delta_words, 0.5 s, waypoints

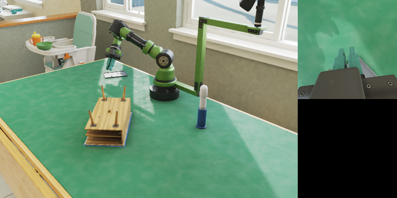R -252 642 1836, -27 78 -57, -95 -11 30, 11. Camera 717, 0 42 91, 100 0 0

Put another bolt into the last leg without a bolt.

R right 9 down 26 away 35 tipnear 3 cw 7 tipright 5
